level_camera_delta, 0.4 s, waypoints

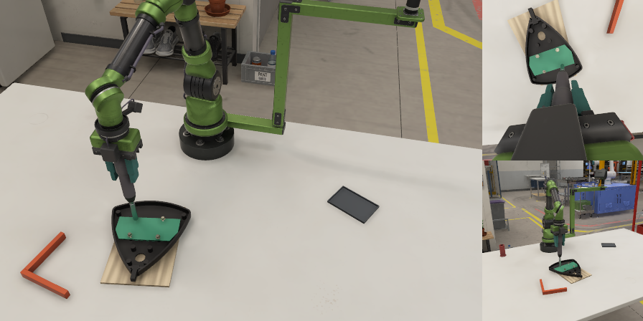R -268 696 729, 0 100 1, -98 0 18, 35. Camera 878, 0 67 74, 100 0 0

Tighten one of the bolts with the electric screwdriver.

R500503501500500500465
